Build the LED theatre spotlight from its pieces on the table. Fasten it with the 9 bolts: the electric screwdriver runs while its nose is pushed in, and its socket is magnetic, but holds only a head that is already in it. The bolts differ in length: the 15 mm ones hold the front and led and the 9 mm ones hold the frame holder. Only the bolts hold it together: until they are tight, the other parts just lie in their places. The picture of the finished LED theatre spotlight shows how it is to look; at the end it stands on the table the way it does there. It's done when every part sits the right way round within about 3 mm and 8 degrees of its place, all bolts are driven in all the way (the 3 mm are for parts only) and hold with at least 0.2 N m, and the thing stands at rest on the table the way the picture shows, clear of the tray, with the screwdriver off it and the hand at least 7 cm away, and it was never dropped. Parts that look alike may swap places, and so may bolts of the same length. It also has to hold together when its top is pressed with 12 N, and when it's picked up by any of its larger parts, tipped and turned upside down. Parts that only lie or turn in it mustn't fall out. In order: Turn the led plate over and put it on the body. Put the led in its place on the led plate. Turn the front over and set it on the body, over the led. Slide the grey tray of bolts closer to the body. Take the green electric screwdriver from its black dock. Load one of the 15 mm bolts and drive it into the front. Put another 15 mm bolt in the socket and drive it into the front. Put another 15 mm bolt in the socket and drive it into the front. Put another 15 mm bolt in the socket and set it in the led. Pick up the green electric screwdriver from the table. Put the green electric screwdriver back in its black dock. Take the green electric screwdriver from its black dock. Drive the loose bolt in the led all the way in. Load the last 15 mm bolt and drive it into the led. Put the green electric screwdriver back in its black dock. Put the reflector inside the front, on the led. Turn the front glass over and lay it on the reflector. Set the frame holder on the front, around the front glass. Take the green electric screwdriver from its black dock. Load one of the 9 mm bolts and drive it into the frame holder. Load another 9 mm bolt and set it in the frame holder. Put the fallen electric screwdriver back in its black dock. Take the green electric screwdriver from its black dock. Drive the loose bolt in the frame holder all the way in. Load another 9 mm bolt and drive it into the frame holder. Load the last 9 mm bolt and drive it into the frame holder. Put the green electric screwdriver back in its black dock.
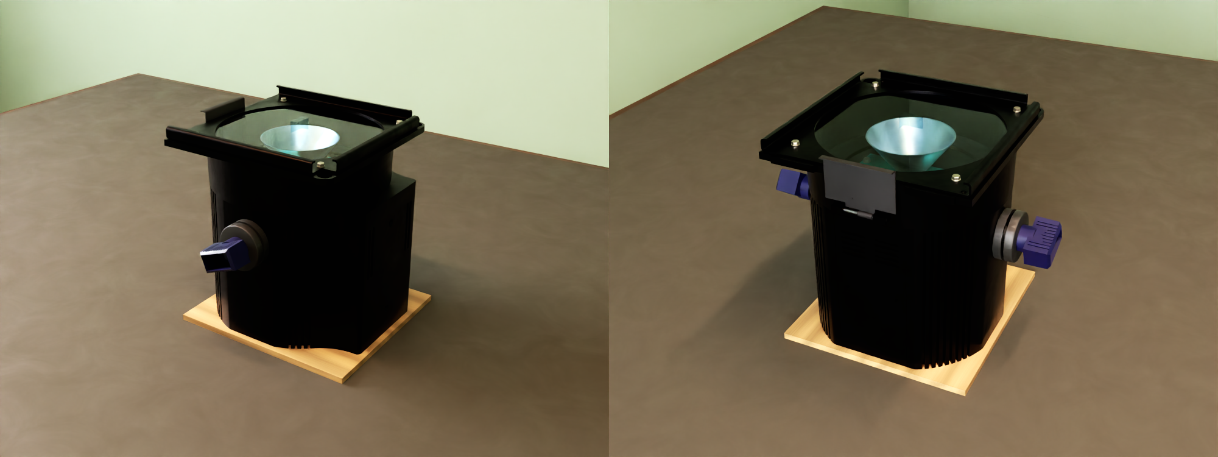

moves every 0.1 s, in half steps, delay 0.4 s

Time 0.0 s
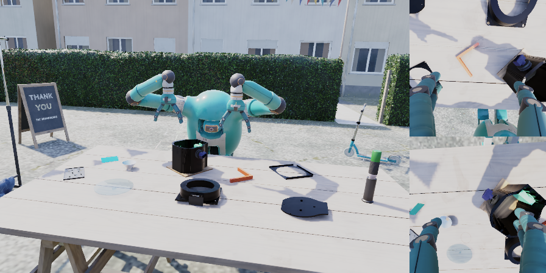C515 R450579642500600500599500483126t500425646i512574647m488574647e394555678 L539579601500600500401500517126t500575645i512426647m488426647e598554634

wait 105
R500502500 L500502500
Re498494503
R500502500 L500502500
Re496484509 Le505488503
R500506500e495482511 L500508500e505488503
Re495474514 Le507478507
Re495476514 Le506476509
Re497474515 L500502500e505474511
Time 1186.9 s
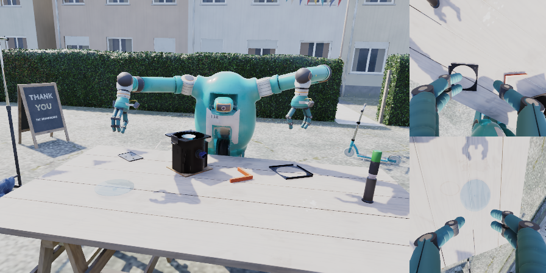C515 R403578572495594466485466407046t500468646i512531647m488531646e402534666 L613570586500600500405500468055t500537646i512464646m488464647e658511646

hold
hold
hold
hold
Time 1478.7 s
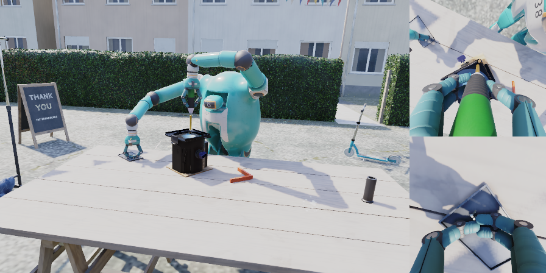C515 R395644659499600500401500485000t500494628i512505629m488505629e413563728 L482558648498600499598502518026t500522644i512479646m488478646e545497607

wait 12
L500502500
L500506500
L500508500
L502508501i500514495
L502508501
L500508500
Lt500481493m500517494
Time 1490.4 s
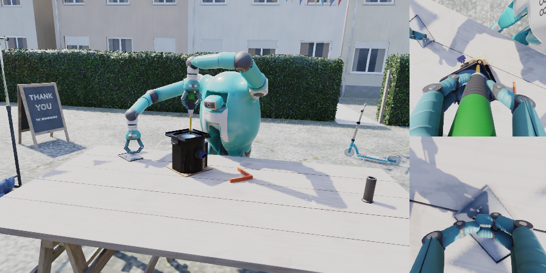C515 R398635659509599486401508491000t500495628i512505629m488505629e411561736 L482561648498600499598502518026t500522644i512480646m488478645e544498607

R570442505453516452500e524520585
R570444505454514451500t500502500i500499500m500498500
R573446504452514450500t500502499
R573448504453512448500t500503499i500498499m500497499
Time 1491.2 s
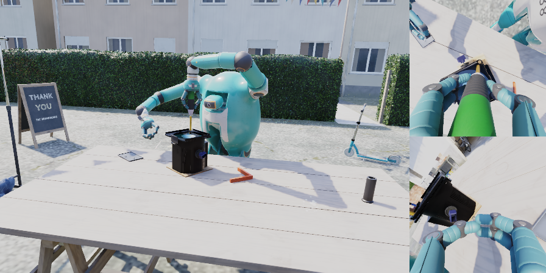C515 R427607660546545423423564491000t500495628i512505630m488504630e417567775 L482561648498600499598502518026t500522644i512480646m488478645e544498607

R527482499482500480500t500503498i500497499
R513492499
R503498500498500496500
hold
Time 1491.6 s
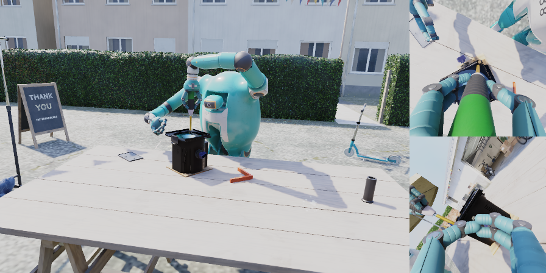C515 R441596660551504414448581473000t500496628i512504629m488504630e431586782 L482561648498600499598502518026t500522644i512480646m488478645e544498607

hold
hold
hold
hold
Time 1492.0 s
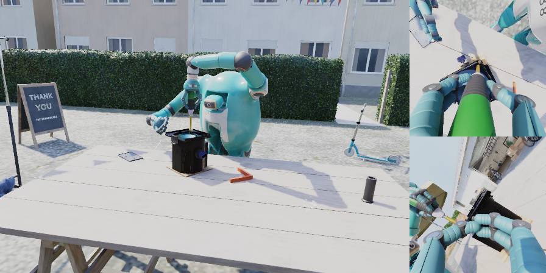C515 R444594660551496414453582468000t500496628i512503630m488504630e436591782 L482561648498600499598502518026t500522644i512480646m488478645e544498607

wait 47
L501506498
L501498498
R503500495501500498500 L497482500
R511502484502500497500 L492460501
R518502471503500495500 L469450495505500503500i500514495
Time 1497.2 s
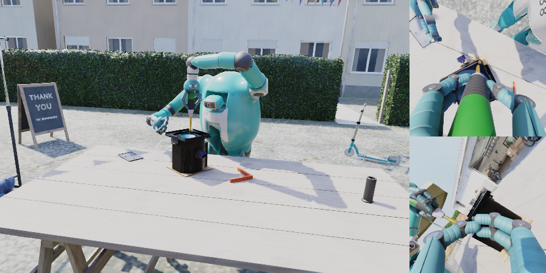C515 R444594660551496414453582469000t500496628i512503630m488504630e436591782 L482561648498600499598502518026t500522644i512480646m488478645e544498607

R524500463504500491500 L433464485513500509500
R524500463505500489500 L404484477519500511500
R516494470505500493500 L395490476521500512500e451528515
R509488480 L409492483516500511500
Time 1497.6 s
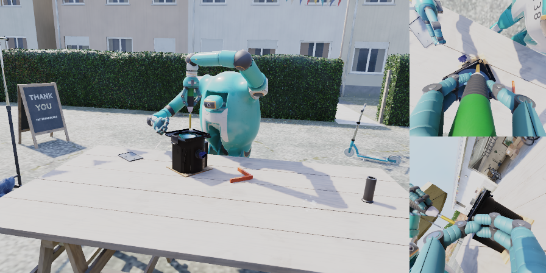C515 R445594658551496414454583469000t500496628i512503630m488504630e436592781 L480555648498600499598502518026t500522644i512479646m488478646e544496608

R506484492501500498500 L436492487511500508500
R502482497 L464494492507500505500
R504484498 L485498497502500504500
R504490498
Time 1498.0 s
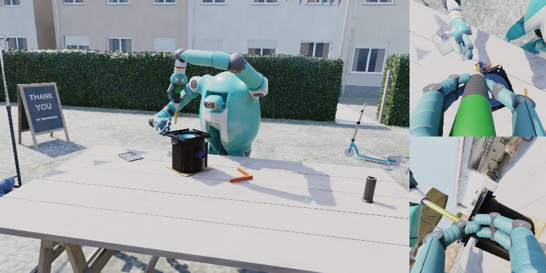C515 R449593651551496414459587472000t500496628i512503630m488504630e434593775 L460551644490599513598507519026t500522644i512479646m488478646e537501610

R501494498
hold
hold
hold
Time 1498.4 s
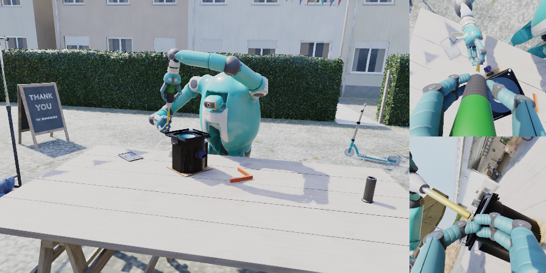C515 R450589650551496414460587472000t500496628i512503630m488504630e432591774 L453551643487598517598510519026t500522644i512480646m488478646e531503612

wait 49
R499500502
R498502503
R497504505
hold
R500500500
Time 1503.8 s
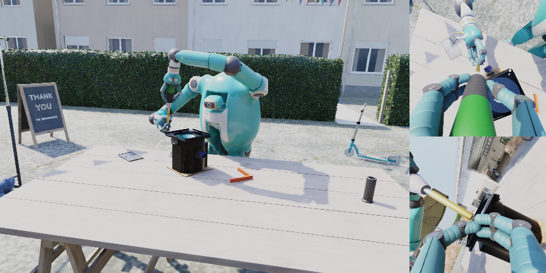C515 R450589649550496414460587472000t500496628i512503630m488504630e432591774 L453551643487598517598510519026t500522644i512480646m488478646e532504612

R501496498
R501494498
R501494498
R501496498
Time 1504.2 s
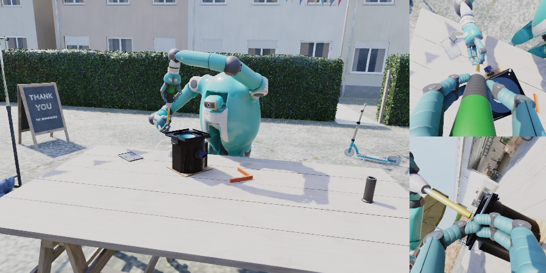C515 R450589650550496414460587472000t500496628i512503630m488504630e432591775 L453551643487598517598510519026t500522644i512480646m488478646e532504612

R502498497
R503500495
R505500496e494494498
R504500498502500501500 L500498500500502500500
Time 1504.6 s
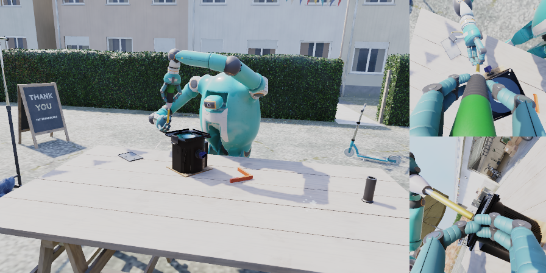C515 R450588650550496414460587472000t500496628i512503630m488504630e431591774 L453551643487598517598510519026t500522644i512480646m488478646e532504612

R502500501507500507500 L500496500499508502500
R500498503511498512500 L500496500498520503500
R500498503512498514500 L502496501497536508500
R499498502512500511500 L502498501495548511500
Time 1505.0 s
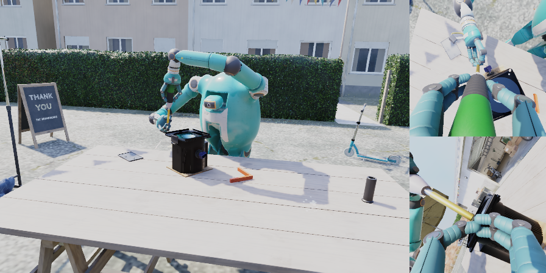C515 R450588649550496414460587472000t500496628i512503630m488504630e431590774 L453551643487598517598510519026t500522644i512480646m488478646e532503612

R499498502507500507500 L501500498495554511500
R500500500t500503499 L502498497493554510500e500506497
R500500500 L501498498493554510500i500511496
Rt500503498m500497498 L502498501495554511500m500519493
